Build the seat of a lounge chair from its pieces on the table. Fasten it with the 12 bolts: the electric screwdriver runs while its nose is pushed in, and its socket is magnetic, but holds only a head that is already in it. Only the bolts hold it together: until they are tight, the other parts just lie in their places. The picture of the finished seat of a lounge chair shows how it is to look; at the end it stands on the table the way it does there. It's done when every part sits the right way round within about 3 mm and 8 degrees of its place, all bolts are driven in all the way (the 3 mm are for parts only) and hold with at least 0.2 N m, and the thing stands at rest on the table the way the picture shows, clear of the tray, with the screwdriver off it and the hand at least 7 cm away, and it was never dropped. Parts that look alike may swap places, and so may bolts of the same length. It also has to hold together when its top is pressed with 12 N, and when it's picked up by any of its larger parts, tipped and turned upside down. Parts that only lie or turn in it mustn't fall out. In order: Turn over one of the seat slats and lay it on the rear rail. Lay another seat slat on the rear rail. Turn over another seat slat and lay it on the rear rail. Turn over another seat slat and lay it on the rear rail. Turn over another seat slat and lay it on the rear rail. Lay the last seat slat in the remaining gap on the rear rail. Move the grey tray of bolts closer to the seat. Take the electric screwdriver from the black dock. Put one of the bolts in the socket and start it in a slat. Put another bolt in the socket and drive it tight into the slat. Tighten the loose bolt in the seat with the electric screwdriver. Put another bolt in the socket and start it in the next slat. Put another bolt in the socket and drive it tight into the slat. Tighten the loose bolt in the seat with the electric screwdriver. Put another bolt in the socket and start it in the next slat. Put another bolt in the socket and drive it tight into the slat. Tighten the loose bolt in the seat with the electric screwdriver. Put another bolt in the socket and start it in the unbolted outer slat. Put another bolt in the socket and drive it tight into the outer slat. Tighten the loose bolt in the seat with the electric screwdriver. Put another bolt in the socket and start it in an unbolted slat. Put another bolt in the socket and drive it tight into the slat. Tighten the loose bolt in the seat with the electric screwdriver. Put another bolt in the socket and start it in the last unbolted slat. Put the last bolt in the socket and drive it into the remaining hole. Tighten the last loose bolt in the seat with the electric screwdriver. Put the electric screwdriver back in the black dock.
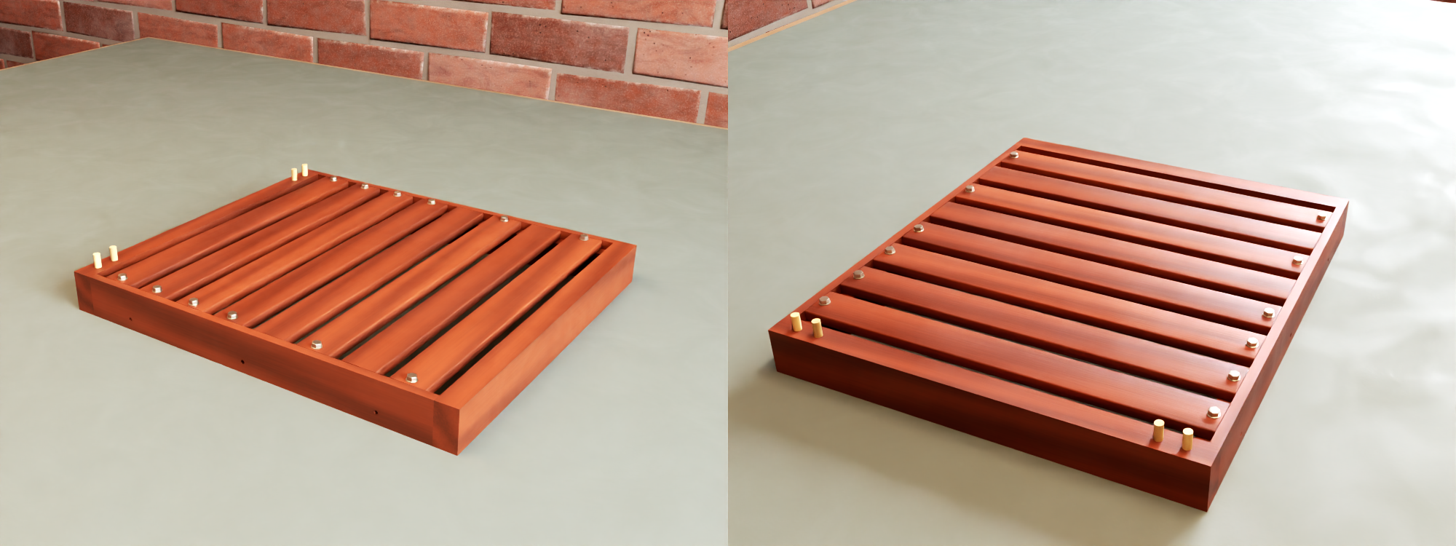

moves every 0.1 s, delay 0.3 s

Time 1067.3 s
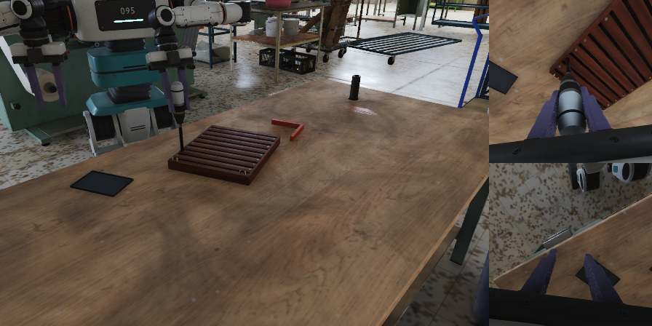C528 R363591507500600500599500517051e291544519 L455598514517594471587500550037e498535585

hold
hold
hold
hold
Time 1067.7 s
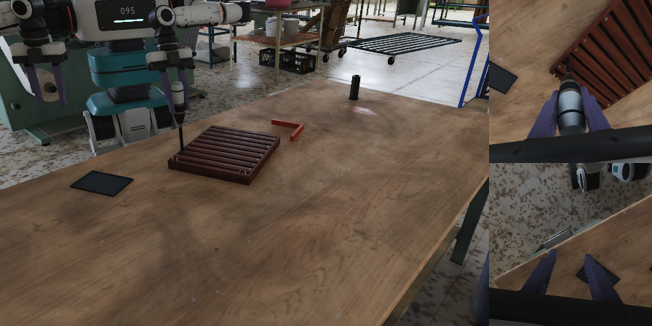C528 R363591507500600500599500517051e291544519 L455598514517594471587500550037e498535585

hold
hold
L500500501
L500502501
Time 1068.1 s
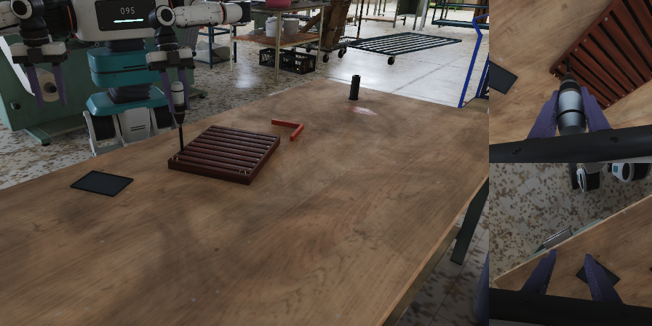C528 R363591507500600500599500517051e291544519 L455598514517594471587500550037e498535585

L500504500
L500506500
L500506500
L500506500
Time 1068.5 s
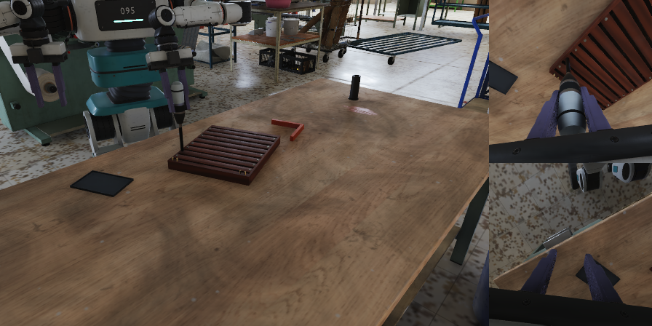C528 R363591507500600500599500517051e291544519 L455598514517594470587500550037e498535585

hold
L500505500
L500505500
hold
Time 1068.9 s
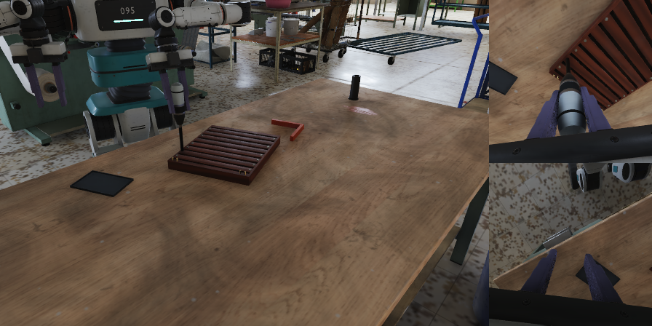C528 R363591507500600500599500517051e291544519 L455598514517594470586500550037e498535585

L500505500
hold
L500505500
hold
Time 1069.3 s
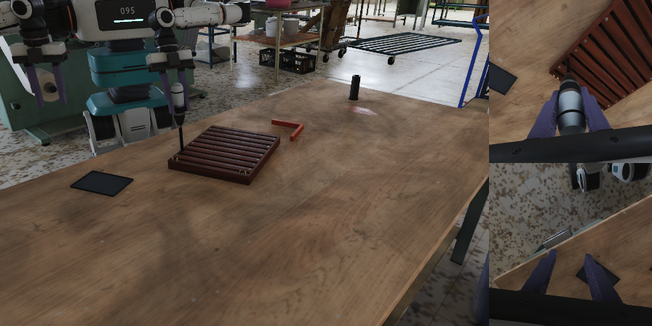C528 R363591507500600500599500517051e291544519 L455599514517594471586500550037e498535585

L500505500
hold
hold
hold
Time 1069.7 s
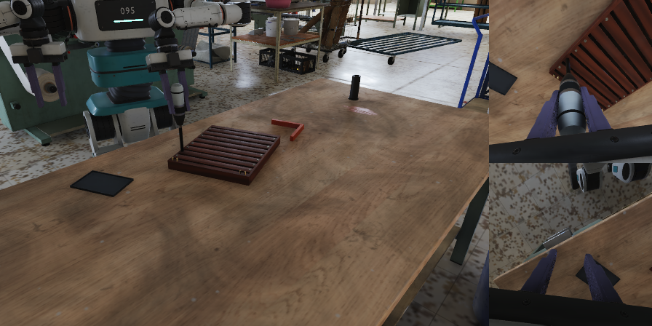C528 R363591507500600500599500517051e291544519 L455599514517594471586500550037e498535585

hold
hold
hold
hold
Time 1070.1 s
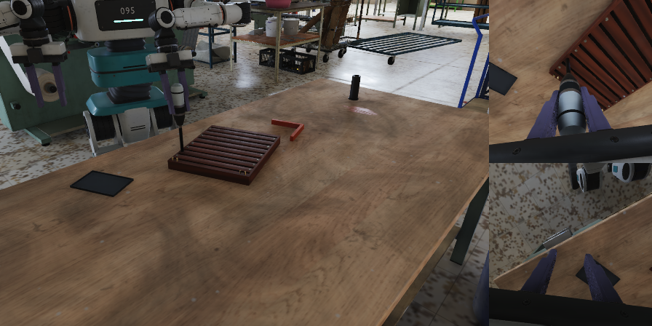C528 R363591507500600500599500517051e291544519 L455599514517594471586500550037e498535585

hold
hold
hold
hold
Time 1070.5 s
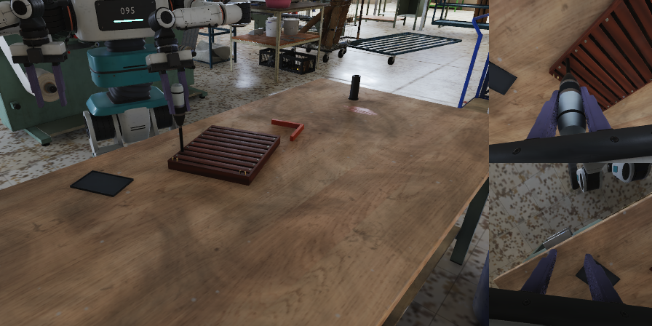C528 R363591507500600500599500517051e291544519 L455599514518594471586500551037e498535585

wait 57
L501502500
L502501501499500501500
L504500503497500503500
L507499506495500506500
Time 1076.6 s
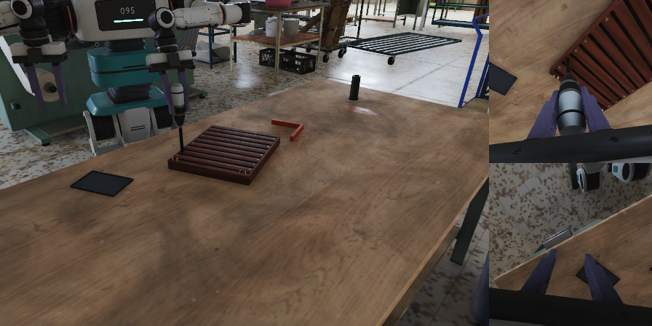C528 R363591507500600500599500517051e291544519 L455599514517594471587500550037e498535585

L510500508493500508500
L513502511491500511500
L515503512489500513500
L515504512489500513500
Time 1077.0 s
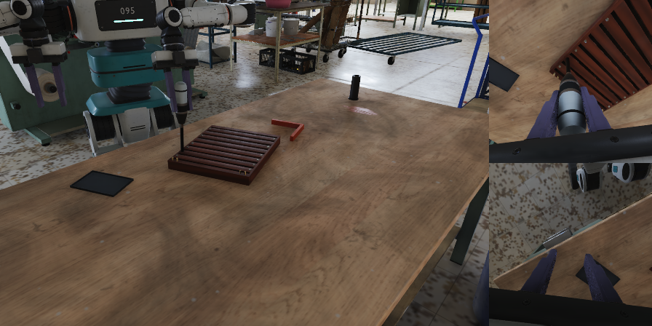C528 R363591507500600500599500517051e291544519 L457598516511593465586508550037e502536589

L513503511491500511500
L511500509493499508500
L508496507495499505500
L507491507498499503500
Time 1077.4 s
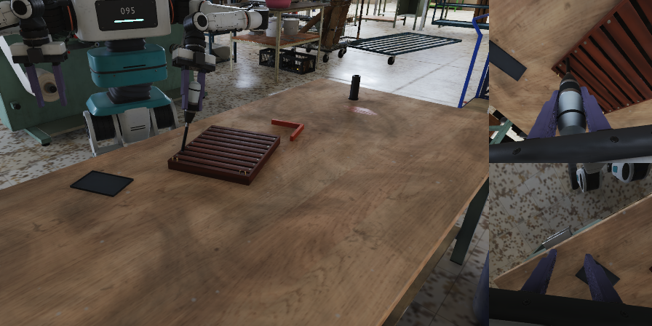C528 R363591507500600500599500517051e291544519 L463600521494587451583532546037e515543609

L508488510500499502500
L513485515502497501500
L519485521503494502500
L524487527505492502500
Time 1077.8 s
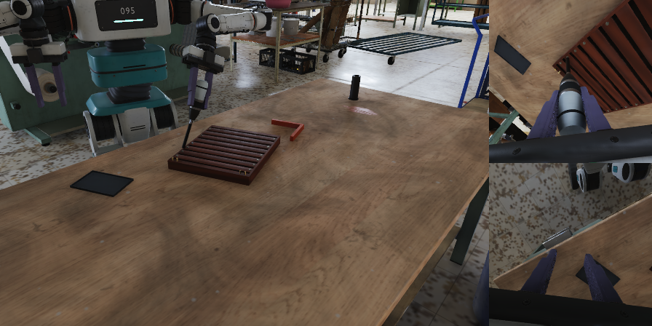C528 R363591507500600500599500516051e291544519 L467598525488583445579541545037e519545621

L530489531506491502500
L533489533506491502500
L535491534506490502500
L535491534506490502500
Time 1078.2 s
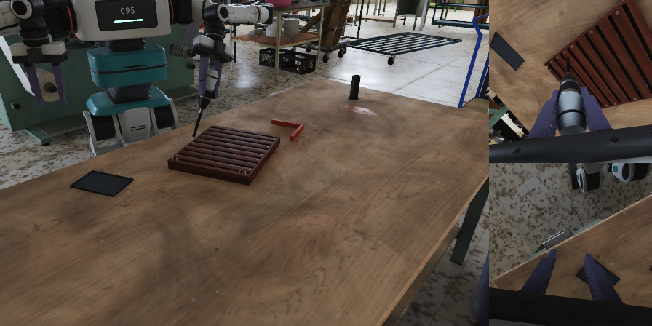C528 R363591507500600500599500517051e291544519 L476592535491586449573540555037e520542631

L534492535506490502500
L533492535506490502500
L533492536506490501500
L532491537506490501500
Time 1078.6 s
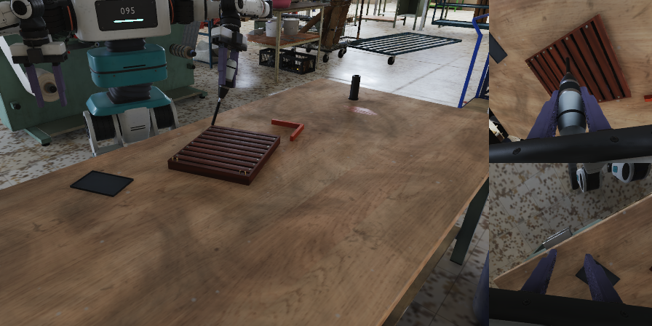C528 R363591507500600500599500517051e291544519 L491588550495590456563537568037e521539647

L530491538505490501500
L528492540505490501500
L527492541505490501500
L526491542505490500500
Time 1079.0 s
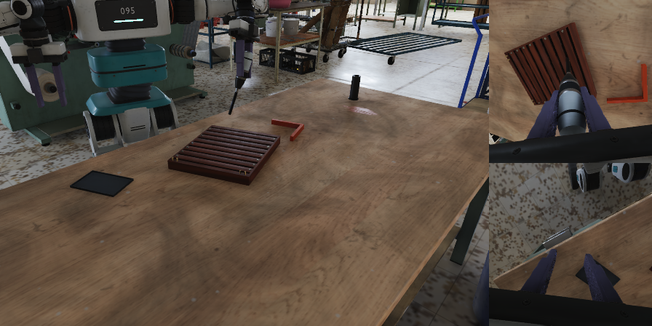C528 R363591507500600500599500517051e291544519 L504585566499593463551532580037e518538661

L524491543506490500500e487504526
Re500500499 L522491544506489500500
R500500500 L521490544505489500500
L522489544505489500500
